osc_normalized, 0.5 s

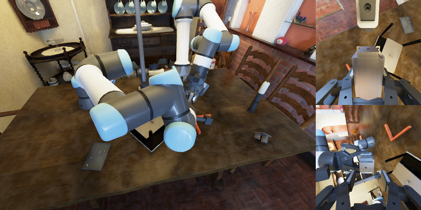R 538 123 1057, -82 43 -39, 25 -34 -91, 59. L 450 171 1028, 26 -34 -91, -52 -84 16, 49. Camera 958 -89 1446, -74 15 -66, 20 98 0

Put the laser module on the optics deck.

[0.003, -0.001, 0.000, 0.000, 0.000, 0.000, -0.37, -0.003, 0.006, 0.031, 0.000, 0.000, 0.000, 0.07]
